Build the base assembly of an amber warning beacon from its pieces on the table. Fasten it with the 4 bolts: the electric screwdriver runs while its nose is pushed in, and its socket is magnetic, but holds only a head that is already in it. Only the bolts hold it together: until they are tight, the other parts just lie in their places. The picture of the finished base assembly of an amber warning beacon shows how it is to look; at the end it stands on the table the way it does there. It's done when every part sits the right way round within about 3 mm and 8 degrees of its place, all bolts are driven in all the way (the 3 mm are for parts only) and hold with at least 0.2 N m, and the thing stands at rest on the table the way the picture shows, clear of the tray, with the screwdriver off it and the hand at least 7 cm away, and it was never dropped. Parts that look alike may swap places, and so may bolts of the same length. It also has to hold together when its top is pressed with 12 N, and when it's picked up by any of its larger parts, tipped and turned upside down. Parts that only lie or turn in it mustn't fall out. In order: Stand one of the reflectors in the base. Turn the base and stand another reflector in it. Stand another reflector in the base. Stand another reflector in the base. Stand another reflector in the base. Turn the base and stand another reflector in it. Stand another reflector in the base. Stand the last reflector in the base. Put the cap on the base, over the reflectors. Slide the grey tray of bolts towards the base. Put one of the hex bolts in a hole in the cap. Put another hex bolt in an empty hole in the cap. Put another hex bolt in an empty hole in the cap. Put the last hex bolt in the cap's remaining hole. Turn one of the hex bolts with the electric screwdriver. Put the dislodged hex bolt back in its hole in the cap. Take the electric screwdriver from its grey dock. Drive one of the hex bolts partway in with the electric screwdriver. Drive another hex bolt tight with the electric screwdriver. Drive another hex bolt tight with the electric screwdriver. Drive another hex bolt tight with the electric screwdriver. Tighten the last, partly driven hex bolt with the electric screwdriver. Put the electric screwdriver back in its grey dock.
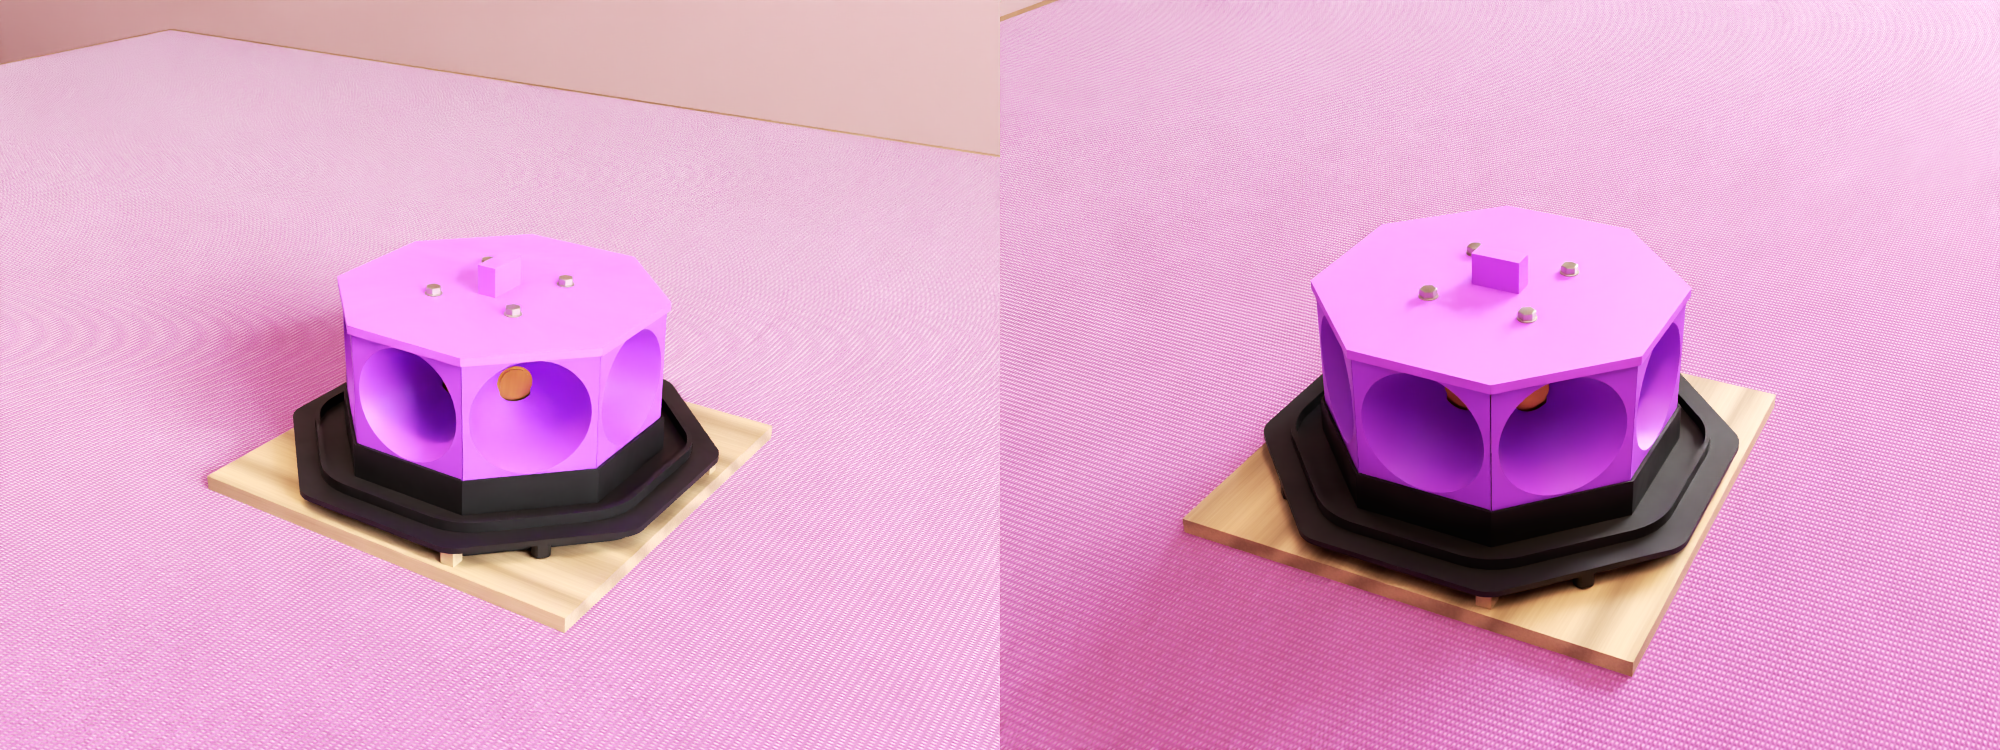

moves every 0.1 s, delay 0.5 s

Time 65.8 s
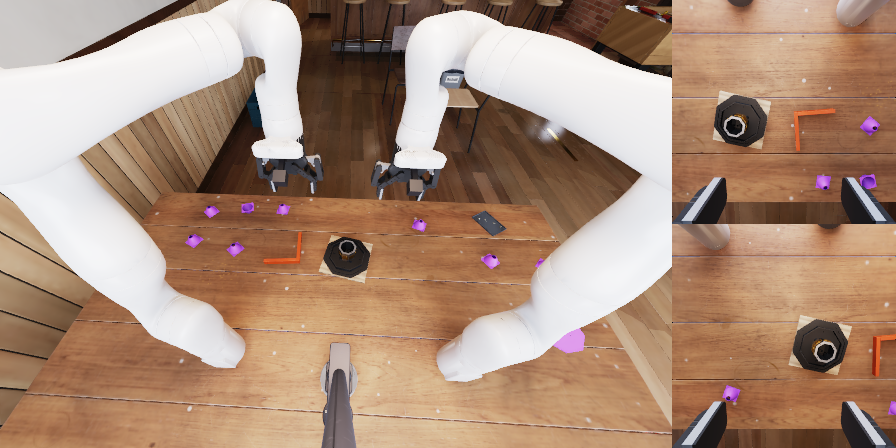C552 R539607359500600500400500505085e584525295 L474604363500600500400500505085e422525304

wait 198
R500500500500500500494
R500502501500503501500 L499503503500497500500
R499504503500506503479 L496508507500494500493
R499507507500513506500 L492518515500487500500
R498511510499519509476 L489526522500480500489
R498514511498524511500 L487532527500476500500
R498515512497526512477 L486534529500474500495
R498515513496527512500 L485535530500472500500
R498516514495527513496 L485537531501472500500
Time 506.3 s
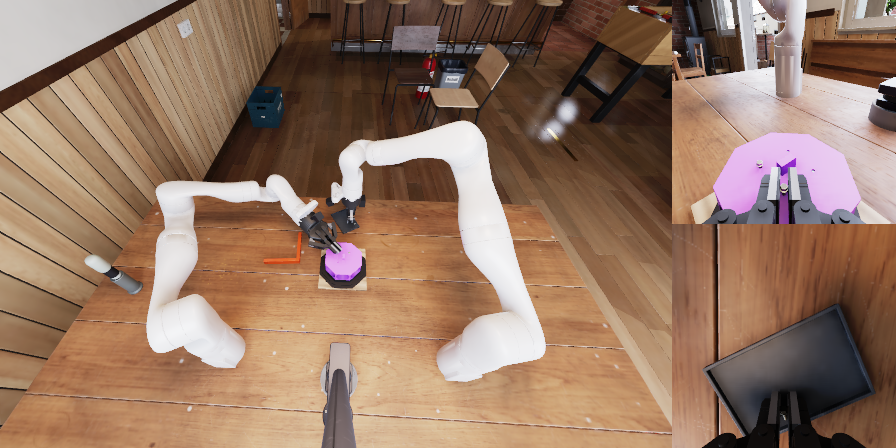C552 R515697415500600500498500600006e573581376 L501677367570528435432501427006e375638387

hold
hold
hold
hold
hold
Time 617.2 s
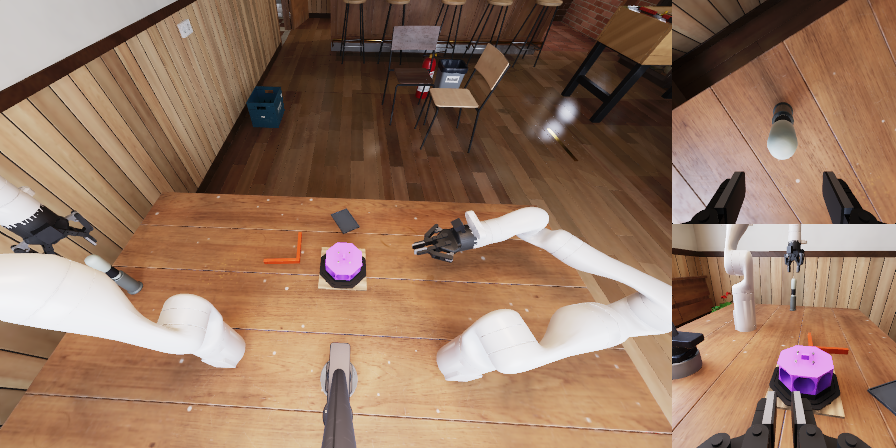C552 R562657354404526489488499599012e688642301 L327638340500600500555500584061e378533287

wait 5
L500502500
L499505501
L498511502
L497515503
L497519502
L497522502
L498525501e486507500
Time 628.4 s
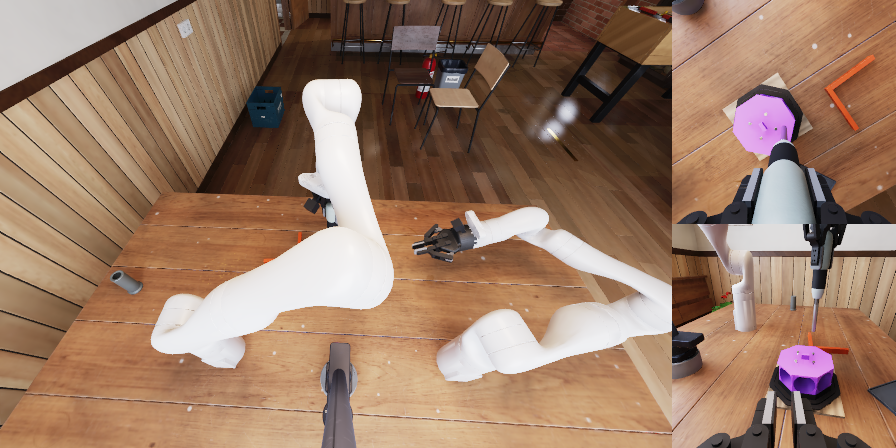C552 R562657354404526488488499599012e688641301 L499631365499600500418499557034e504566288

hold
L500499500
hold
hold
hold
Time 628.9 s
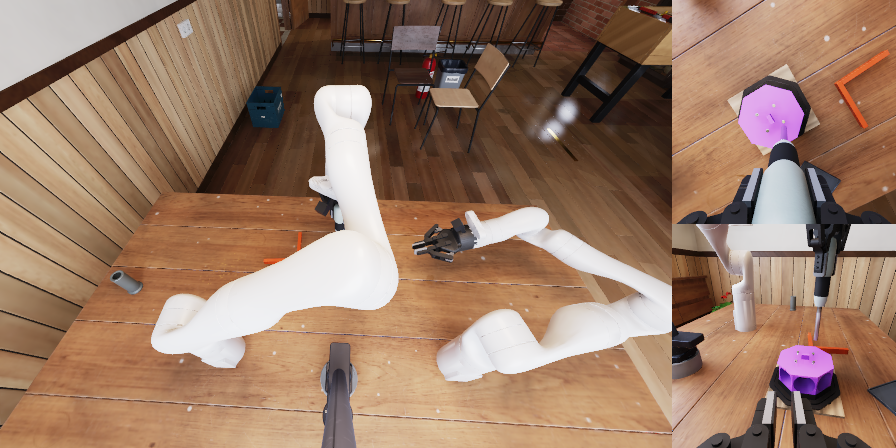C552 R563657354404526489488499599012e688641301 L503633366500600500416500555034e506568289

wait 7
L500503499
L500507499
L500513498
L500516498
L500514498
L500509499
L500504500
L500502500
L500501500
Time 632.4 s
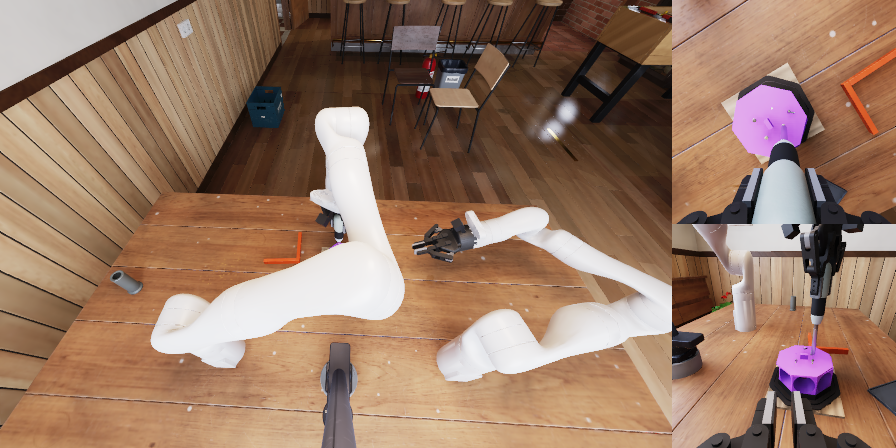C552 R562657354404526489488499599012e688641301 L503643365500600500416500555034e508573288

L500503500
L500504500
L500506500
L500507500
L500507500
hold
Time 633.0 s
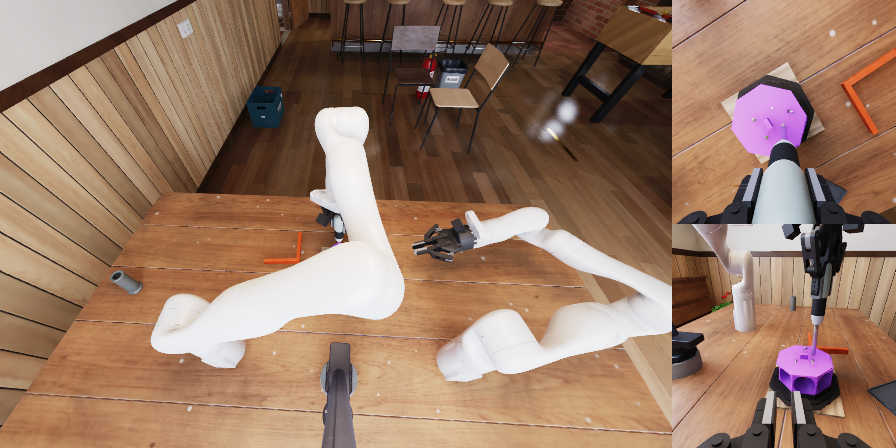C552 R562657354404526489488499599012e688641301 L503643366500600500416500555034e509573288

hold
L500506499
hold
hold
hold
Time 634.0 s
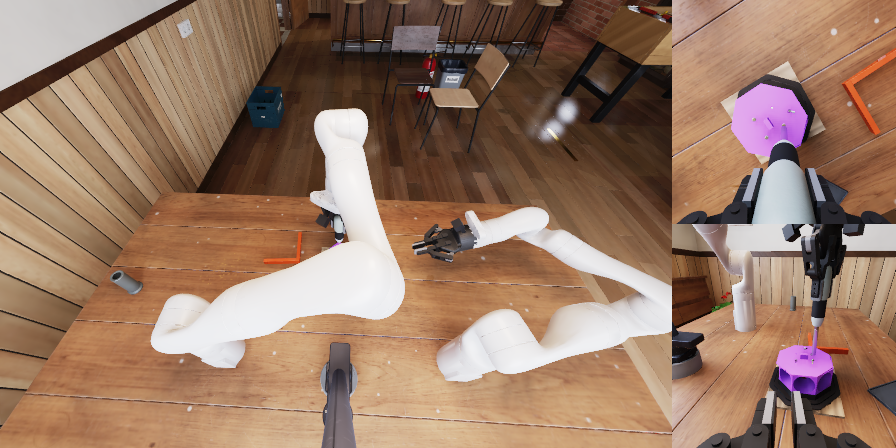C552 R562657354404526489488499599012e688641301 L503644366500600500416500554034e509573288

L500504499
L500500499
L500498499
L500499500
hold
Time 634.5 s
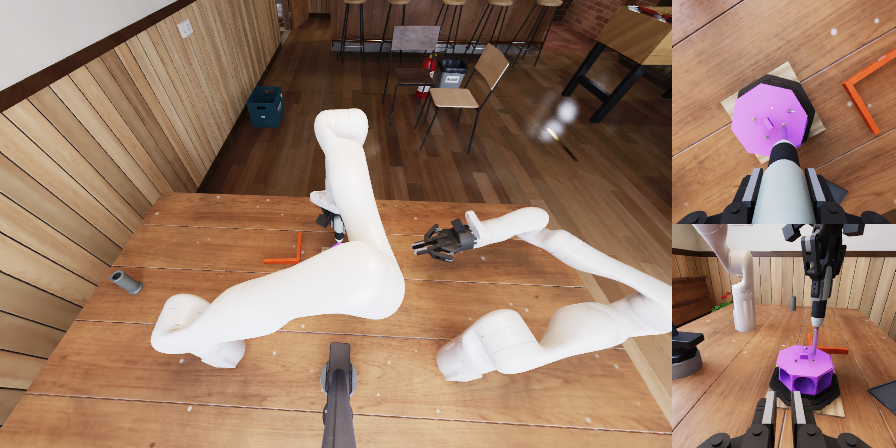C552 R562657354404526489488499599012e688641301 L503644366500600500416500554034e509573288

L500501500
hold
hold
hold
hold
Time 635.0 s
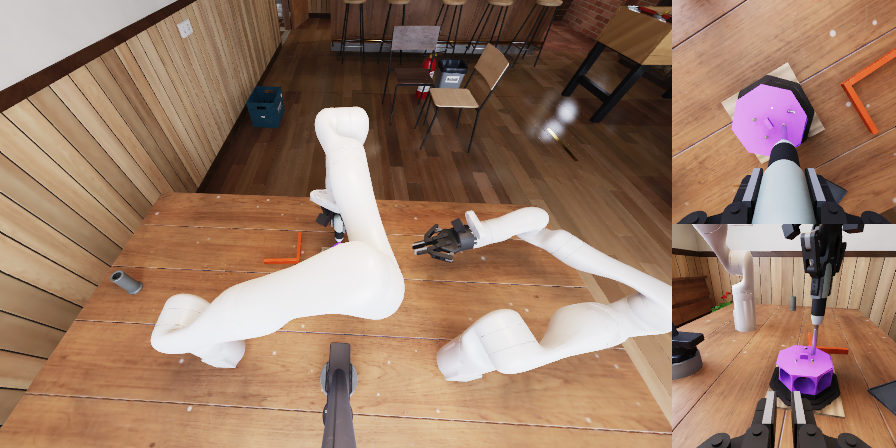C552 R562657354404526489488499599012e688641301 L503643365500600500416500555034e509573288

hold
hold
hold
hold
hold
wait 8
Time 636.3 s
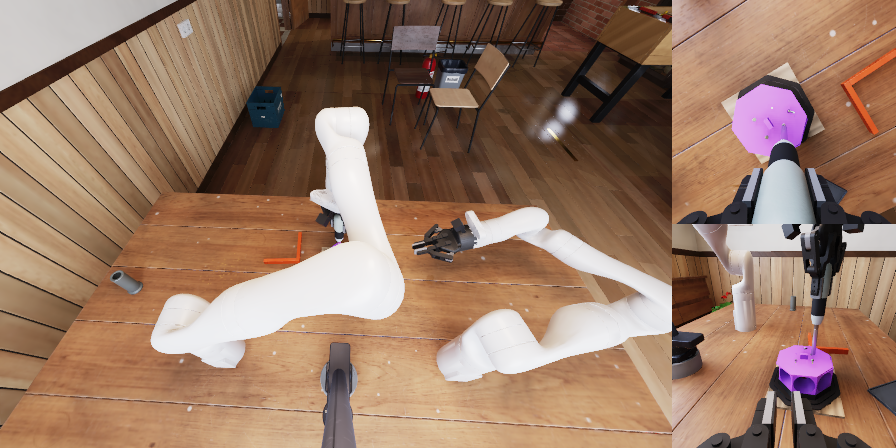C552 R562657354404526489488499599012e688641301 L503643365500600500416500555034e509573288

hold
hold
hold
hold
hold
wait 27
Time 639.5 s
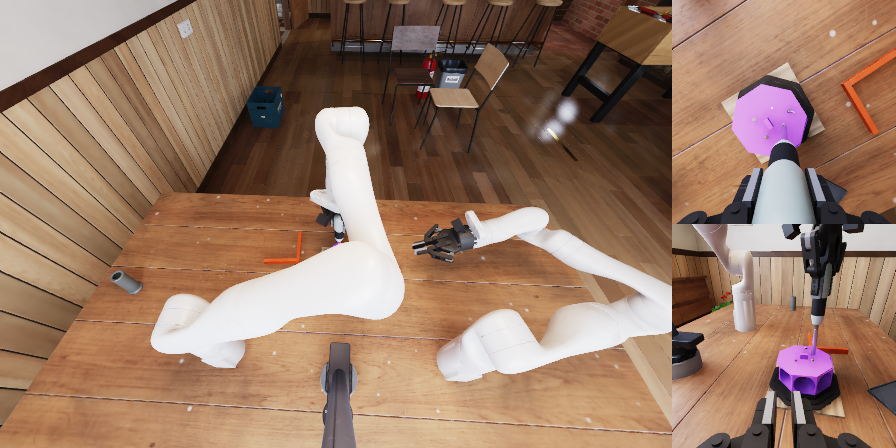C552 R562657354404526489488499599012e688641301 L503643365500600500416500555034e509573288

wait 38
L500500500
L500499500
L500496500
L500492500
L500486501
L500483501
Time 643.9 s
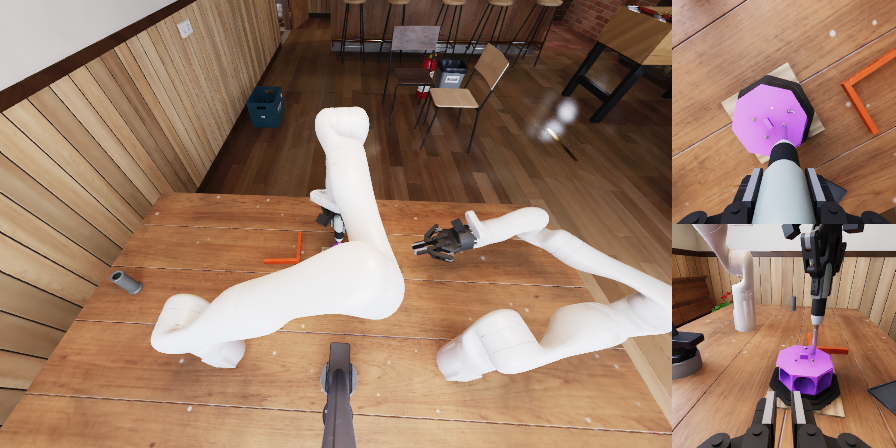C552 R562657354404526489488499599012e688641301 L503643365500600500416500555034e509573288

L500485501
L500489500
L500494500
hold
hold
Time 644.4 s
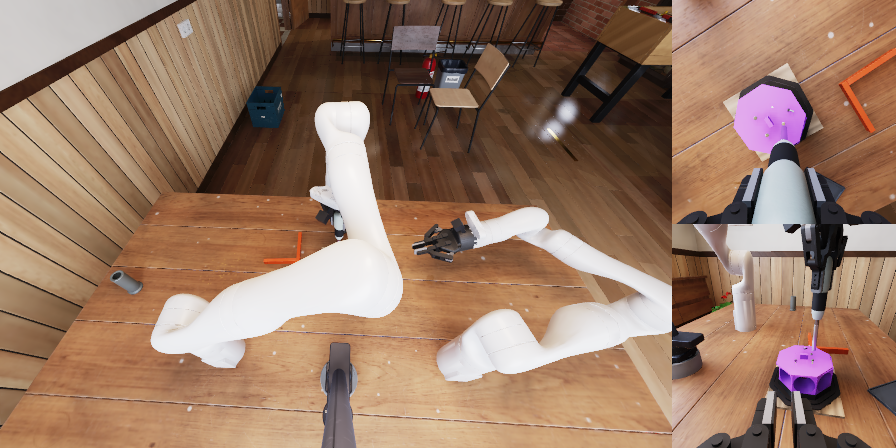C552 R562657354404526489488499599012e688641301 L503639366499600500416500555034e508571288

L500499500
hold
hold
hold
hold
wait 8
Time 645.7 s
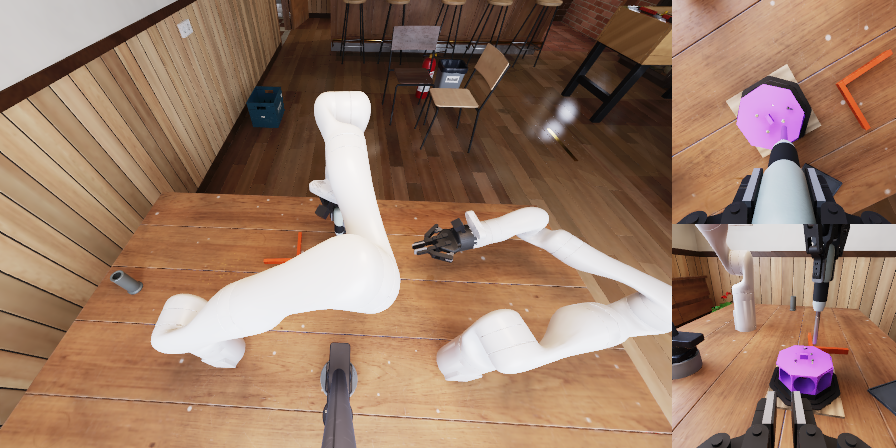C552 R562657354404526489488499599012e688641301 L503636366500600500416500555034e506569289

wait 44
L498499500500501500500
L493498499500502500500
L483495497500504500500
L470492495500507500500
L459490495500510500500
L452489495500512500500
L450488494500513500500
L450488493500513501500
L450488493500512501500
L450488493500512501500
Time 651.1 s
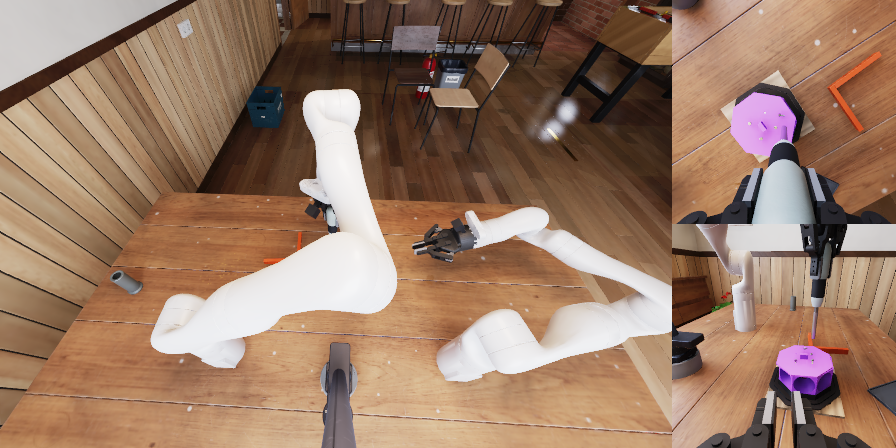C552 R562657354404526489488499599012e688642301 L496634364500600500420500560034e504566287

L450488493500513501500
L450488493500513501500
L450488493500512501500
L450488493500512500500
L450488493500513501500
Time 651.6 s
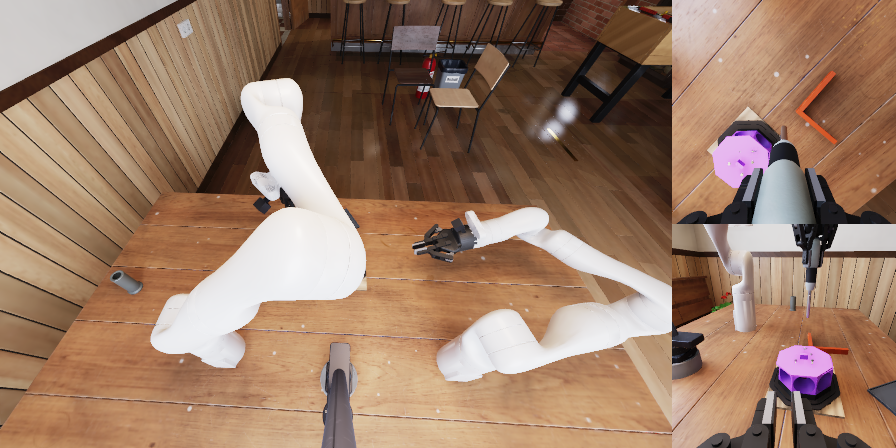C552 R562657354404525489488499599012e688642301 L470629361500600500435501576034e491552286

L450488493500513501500
L451488493500513501500
L450488493500512500500
L449490493500512501500
L449495493500513501500
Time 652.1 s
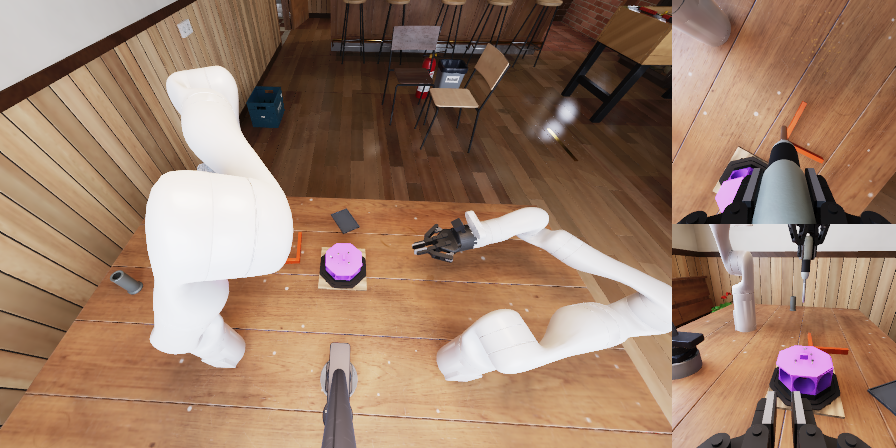C552 R562657354404525489488499599012e688642301 L444623358501600500455501589034e472538285

L450500494500513501500
L450503494500513500500
L450505494500513501500
L450505494500512501500
L449504494501512501500
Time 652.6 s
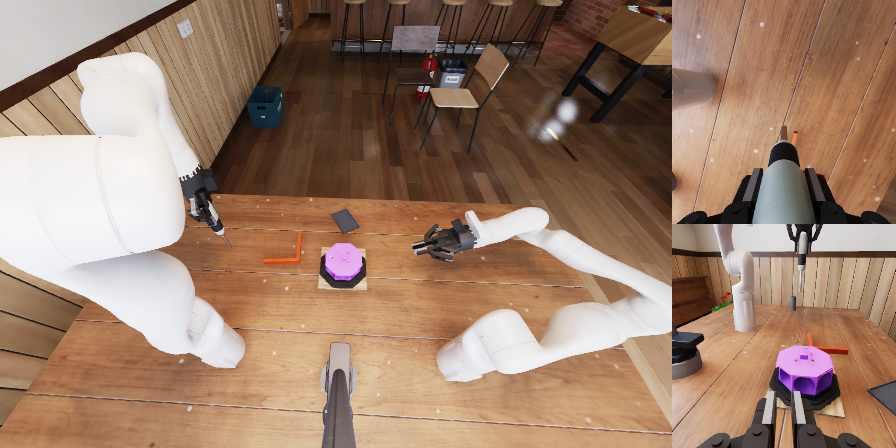C552 R563657354404525489488499599012e688642301 L417617354501600500476501597034e452530285

L449504494501513500500
L449504494500513501500
L449505493500512501500
L449505493500512501500
L449505492500513500500e460502503
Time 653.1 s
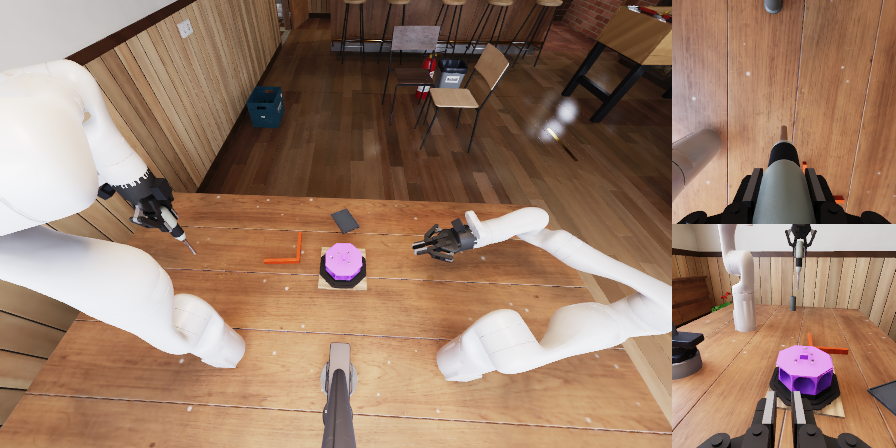C552 R563657354404525489488499599012e688642301 L391620350501600499500501600034e434525288

L450505493500513500500
L450505493500512501500
L451505494500512501500
L451505494500512500500
L455507494500512500500e460511498
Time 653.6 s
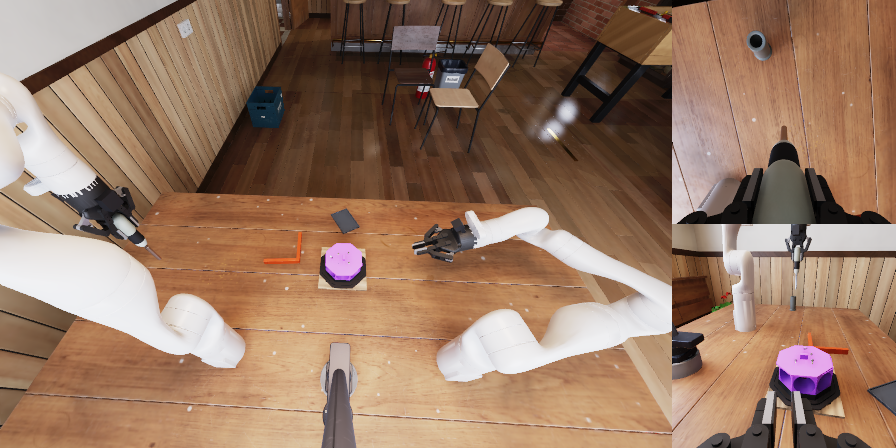C552 R563657354404526489488499599012e688642301 L364623347501600499523500597034e415524292

L463510495501510500500
L474513497501506501500
L486518499500503501500
L495520500
L499520500
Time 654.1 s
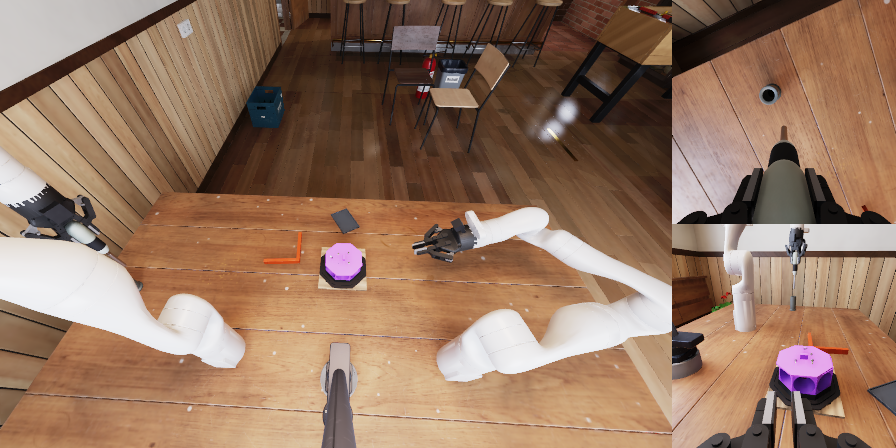C552 R563657354404526489488499599012e688642301 L337626343501600499545500589034e392528293

L500517501
L501515501
L501513500
L500516500
L500520500
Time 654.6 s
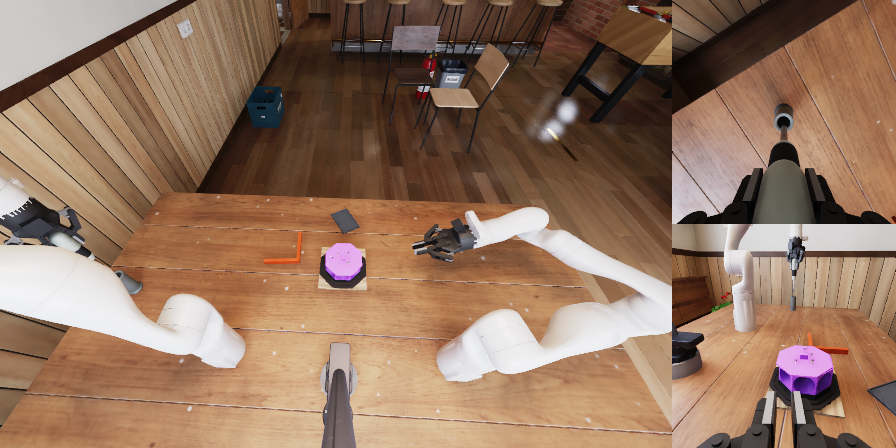C552 R562657354404526489488499599012e688642301 L325634342501600499555500584034e380532292

L501524499
L500525499e488505499
L500525500
L500522500
L500518500
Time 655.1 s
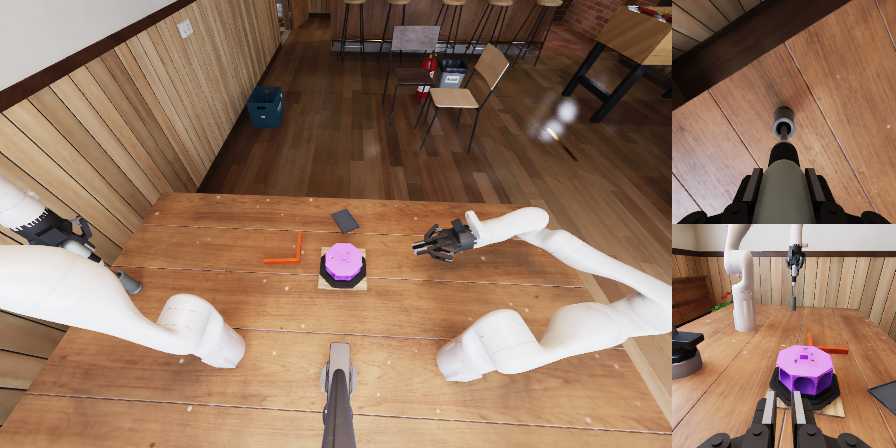C552 R563657354404526489488499599012e688641301 L325643342501600499555500584034e377533293

L500513500
L500509500
L500506500
L501504500
L500502500
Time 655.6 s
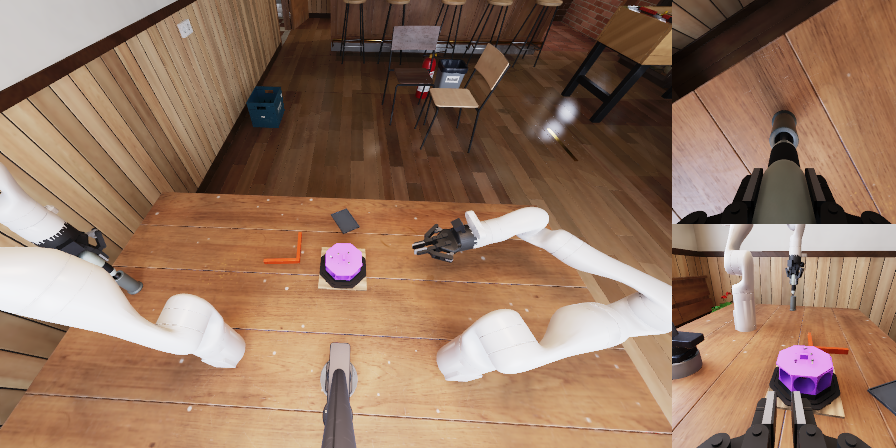C552 R563657354404526489488499599012e688641301 L325656342501600499555500584034e371536294

hold
hold
hold
hold
hold
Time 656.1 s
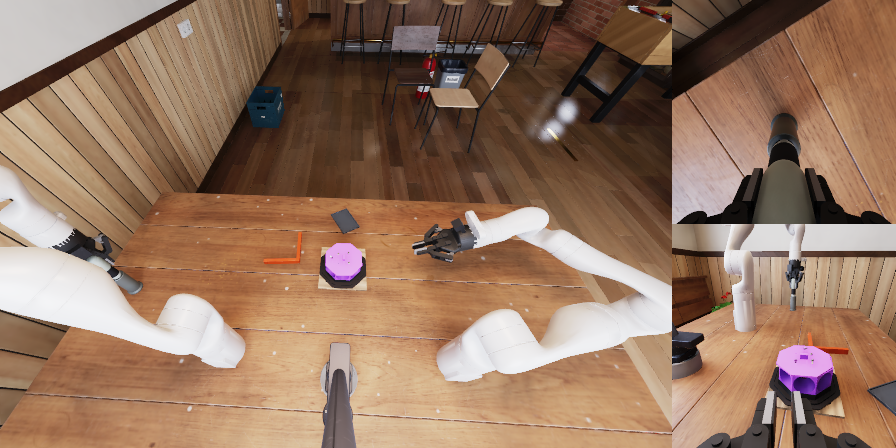C552 R563657354404526489488499599012e688641301 L325662342501600499555500584034e369538295

hold
hold
L501501500500500500528
hold
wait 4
L500498500
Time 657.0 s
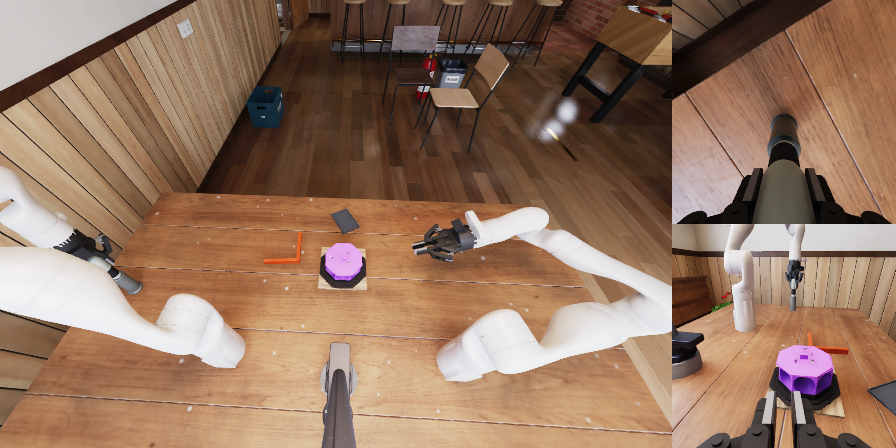C552 R562657354404526489488499599012e688641301 L325662342500600499555500584038e369538295

L500495500
L499488500
L499480500
L499472500
L500469501
L499469501
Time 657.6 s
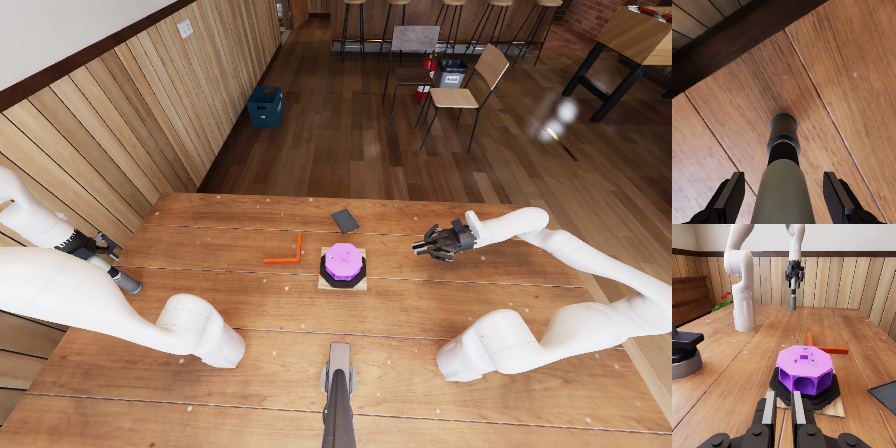C552 R562657354404526489488499599012e688641301 L325662342501600499555500584062e369538295

L500470500e509496495
L500475500
L500483500
L500492500
hold
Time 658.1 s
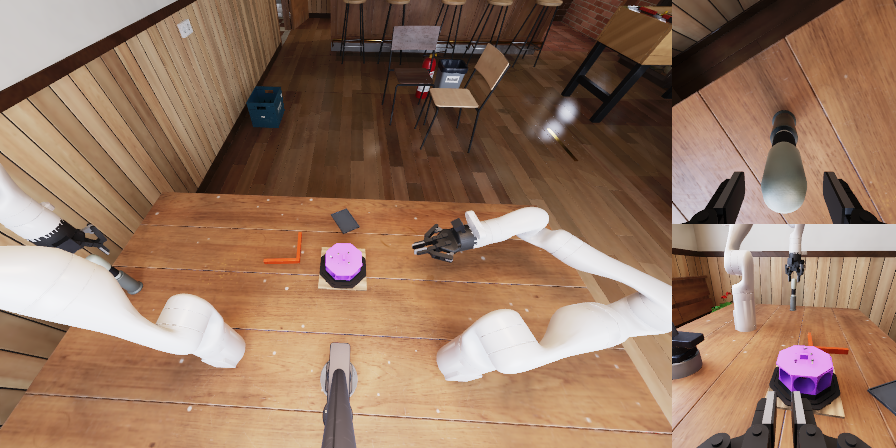C552 R562657354404526489488499599012e688641301 L325651342500600499555500584062e375535294

hold
hold
hold
hold
hold
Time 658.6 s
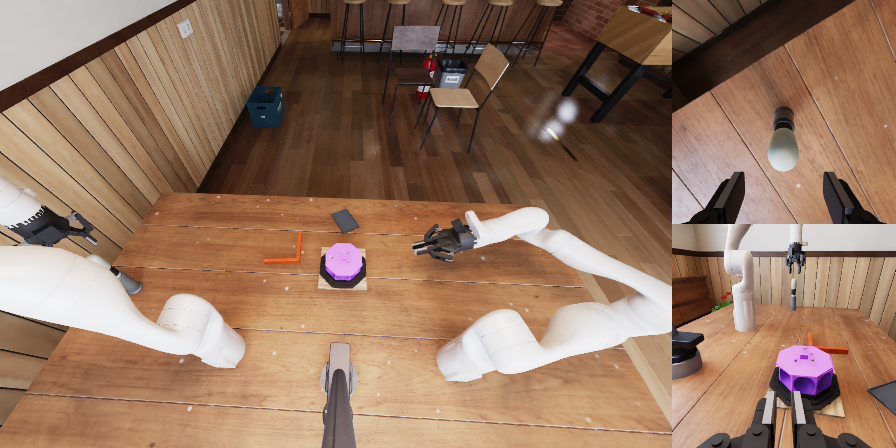C552 R562657354404526489488499599012e688642301 L325639342500600499555500584062e379533292

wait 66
L503500501500502500496
L507501502500504500500
L517502505500510500482
L528505507500517500500
L538506511500522500485
L543508512500525500500
L546508513501527500486
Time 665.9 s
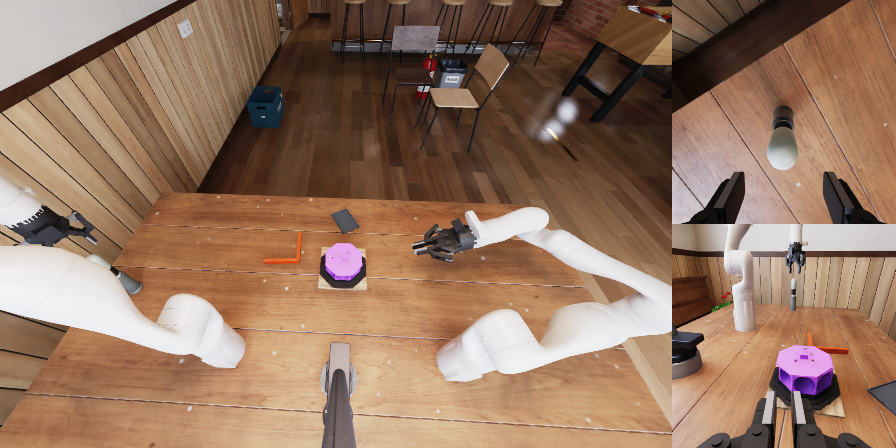C552 R562657354404526489488499599012e688641301 L326640342501600499556500583060e379533292

L547508512501527499500e517495497
L547507512501527499500
L547507512500527500496
L547507513500527500500
L546508513501527499500
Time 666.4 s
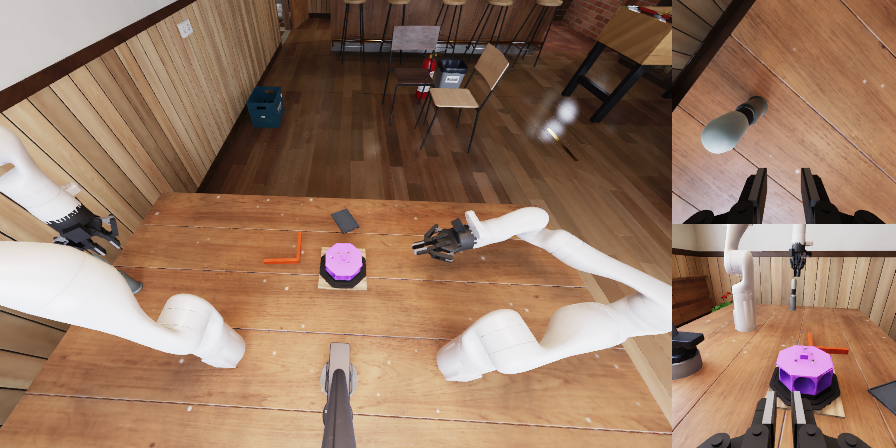C552 R562657354404526488488499599012e688641301 L343643347500600499582500558022e386530292

L546508513501527499500e505499501
L547507513500527499500
L547507514500527500500
L547508513501527499500
L546508513501527499500
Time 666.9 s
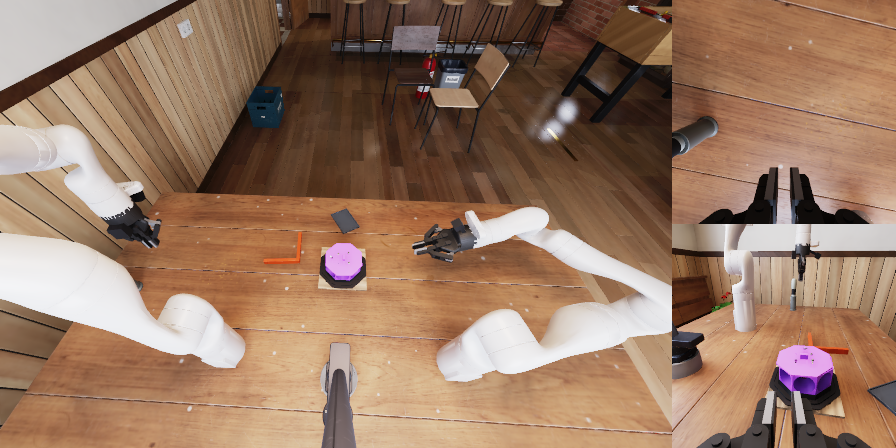C552 R562657354404526488488499599012e688641301 L368647354500600499599500511009e395527292

L546508513500527499500
L547508513500527500500e485505521
L547508513501527500500
L546508513501526500500
L546507513500527499500
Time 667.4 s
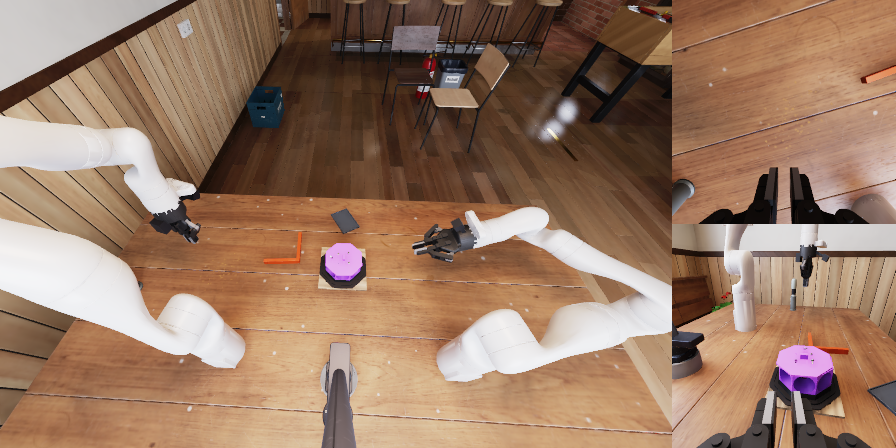C552 R562657354404526488488499599012e688641301 L393651360500600500592499462009e397527295

L547507513500527499500
L547507513501527500500
L547508513501527500500e500514545
L547508512500527500500
L547508509500527500500
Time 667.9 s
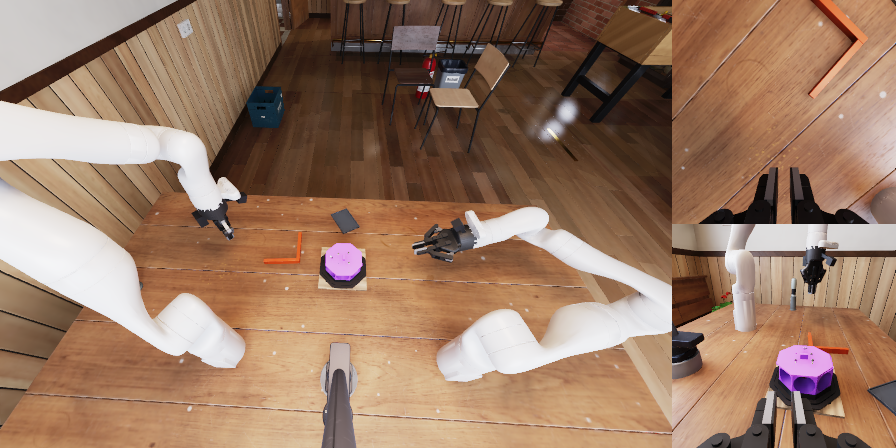C552 R562657354404526488488499599012e688641301 L417655367500600500563500422009e390530307

L547507506501526499500
L546508499501525499500
L546507492501525500500
L546507487500526500500
L546507486500525500500e526514530
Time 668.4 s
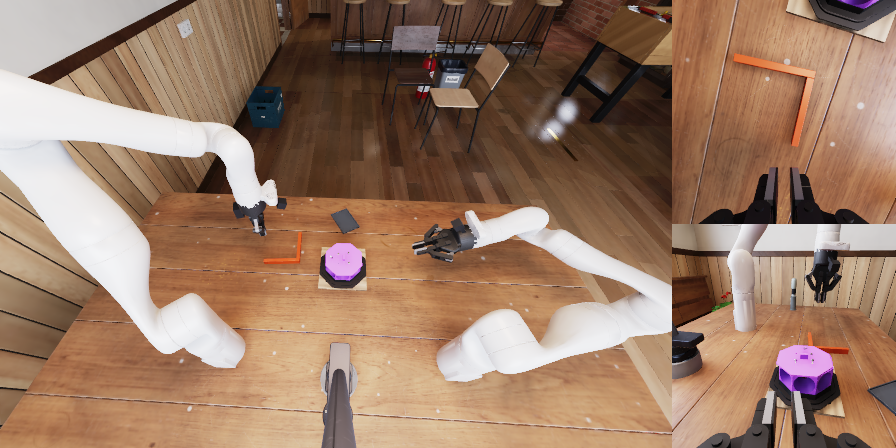C552 R562657354404526488488499599012e688641301 L442659374500600499518499402009e389536331

L546508485500525500500
L546508484501525499500
L545508485501524499500
L543508486500523500500
L536509487500519500500
